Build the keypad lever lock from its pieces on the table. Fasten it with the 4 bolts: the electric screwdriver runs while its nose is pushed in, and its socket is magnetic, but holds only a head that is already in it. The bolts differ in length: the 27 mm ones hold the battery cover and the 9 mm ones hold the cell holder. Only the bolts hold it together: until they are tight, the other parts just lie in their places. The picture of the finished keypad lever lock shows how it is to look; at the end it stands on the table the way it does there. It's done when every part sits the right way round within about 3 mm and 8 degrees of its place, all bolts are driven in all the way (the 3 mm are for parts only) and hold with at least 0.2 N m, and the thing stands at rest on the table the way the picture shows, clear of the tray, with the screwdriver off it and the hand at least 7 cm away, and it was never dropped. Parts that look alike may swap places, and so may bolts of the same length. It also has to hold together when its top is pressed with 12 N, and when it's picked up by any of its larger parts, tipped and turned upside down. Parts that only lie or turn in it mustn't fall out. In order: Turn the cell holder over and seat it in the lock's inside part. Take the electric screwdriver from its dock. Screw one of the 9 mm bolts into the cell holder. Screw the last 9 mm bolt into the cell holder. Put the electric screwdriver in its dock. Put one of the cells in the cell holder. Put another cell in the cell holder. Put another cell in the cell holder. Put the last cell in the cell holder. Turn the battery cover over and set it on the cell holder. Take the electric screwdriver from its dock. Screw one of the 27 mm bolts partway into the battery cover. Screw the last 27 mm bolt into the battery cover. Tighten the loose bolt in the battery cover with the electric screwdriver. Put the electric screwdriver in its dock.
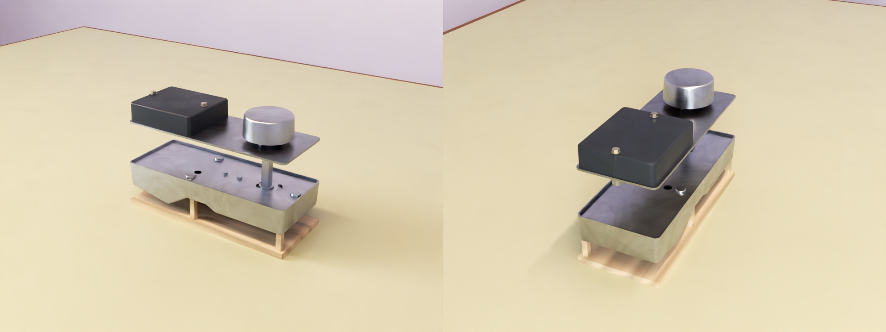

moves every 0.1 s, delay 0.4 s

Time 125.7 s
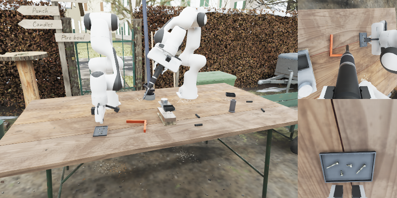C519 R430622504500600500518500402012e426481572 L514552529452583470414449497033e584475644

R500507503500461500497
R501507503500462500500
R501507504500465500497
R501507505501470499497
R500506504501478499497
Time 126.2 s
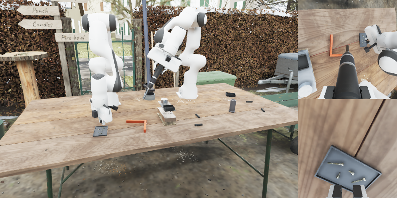C519 R430626506499600500575501433015e423483569 L514552529452582470414449497033e584475644

R500505503500486500500
R500504502499492500500
hold
R500501500
hold
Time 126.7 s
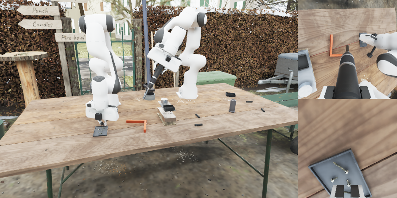C519 R430630507499600500597501477009e420484566 L514552529452583470414449497033e584475644

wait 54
R500500500500500500503
R500500500500499500500
R499501499500497501500
R499502498501495501500
R499503497501494501500
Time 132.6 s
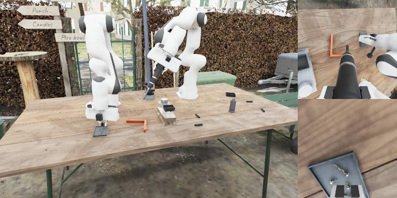C519 R430630507500600500598500480009e420485565 L514552529452583470414449497033e584475644

R499503496500493501500
R499504496500493501500
R499504496500493501500
R499505496500493501500
R499504496500493501500
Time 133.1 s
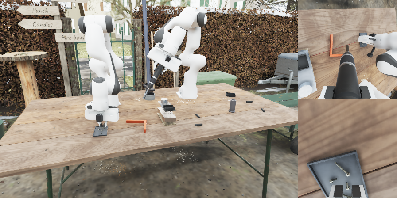C519 R430631506498600501599502488012e420485564 L514552529452583470414449497033e584475644

R499504496500493501500
R499504496500493501500
R500504496500494501500
R500504497499495501500
R501503497499497501500
